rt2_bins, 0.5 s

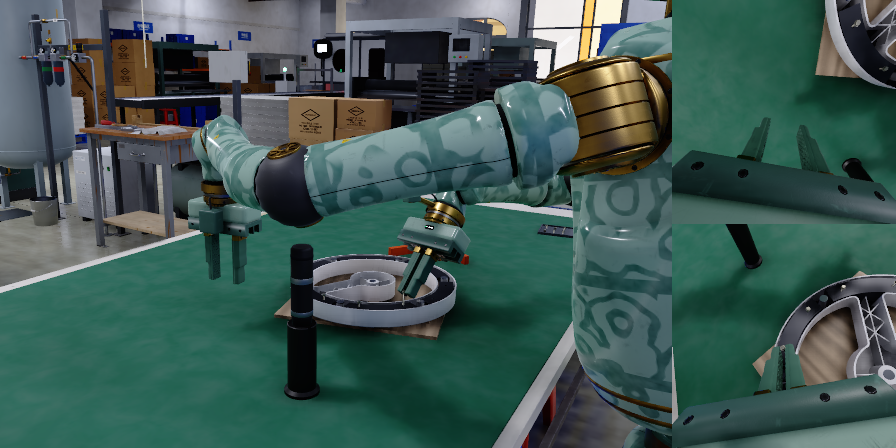R 424 106 67, -2 64 -77, 100 0 -2, 6. L 612 341 97, -1 1 -100, -93 -36 1, 38. Base. Camera -174 830 417, 71 -66 -25, -68 -73 1

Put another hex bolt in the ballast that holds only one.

0 128 129 125 128 128 128 255 128 128 128 128 128 128 168 128 128 128
